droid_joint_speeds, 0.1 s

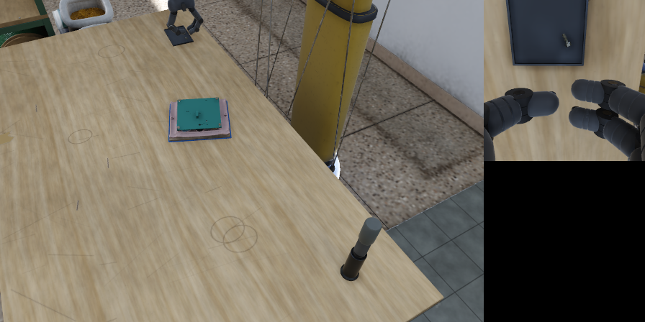R joints 90 59 -143 130 -46 -26 -25, 376 -362 824, -8 2 -100, -99 12 9, 10, tips 0 -17 158, 15 16 160, -15 16 160. Torso joints 877. Base. Camera 895 1080 1696, -32 -58 -75, -88 48 1

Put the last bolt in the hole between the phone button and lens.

[-0.26, 0.33, 0.37, -0.06, -0.20, 0.03, -0.62, 0.93, 0.000, 0.000, 0.000, 0.000, 0.000, 0.000, 0.000, 0.000, 0.000, -0.048, 0.000, 0.000, 0.00]
